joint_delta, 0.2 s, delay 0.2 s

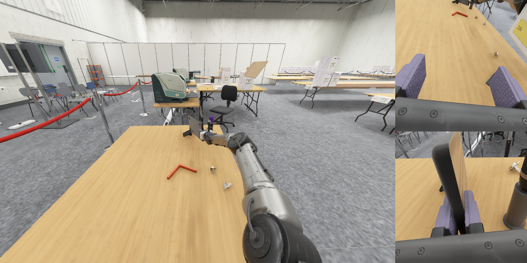R joints 35 92 -78 43 -54 -19 -1, 288 -1019 888, 53 -84 -13, -84 -54 1, 13. L joints 7 56 11 115 141 -78 125, 381 319 982, 0 -100 -9, -100 0 7, 94. Torso joints 192. Base. Head -81 27. Camera 174 -90 1371, 14 -88 -46, -99 -16 0

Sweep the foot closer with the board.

R511463508413091483874487 L501500499500500500500500 B500500500 E501500
